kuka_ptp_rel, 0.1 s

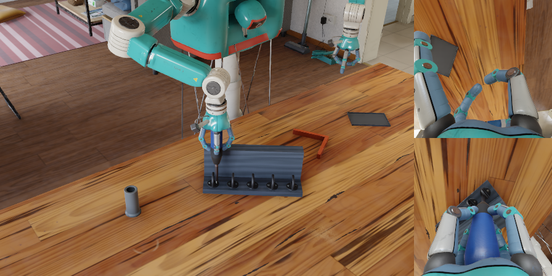R joints 45 82 -62 103 84 -71 -107, 404 -450 919, 0 1 -100, -75 66 0, 28, tips 0 -20 123, 20 0 122, 0 21 123, -21 0 122. L joints 87 77 -112 126 -99 55 -89, 343 328 931, 0 0 -100, -90 -43 0, 10, tips 0 12 111, 96 0 108, 0 -12 111, -93 0 111. Torso joints 522. Base. Camera 1240 -1269 1702, -62 57 -54, 68 73 0

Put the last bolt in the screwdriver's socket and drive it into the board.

R: PTP_REL {A1 0.00, A2 0.06, A3 0.03, A4 0.19, A5 -0.06, A6 -0.03, A7 0.15}
R: GRIP(13.2)
L: PTP_REL {A1 -0.03, A2 0.12, A3 -0.03, A4 0.07, A5 -0.07, A6 -0.05, A7 -0.04}
L: GRIP(10.4)
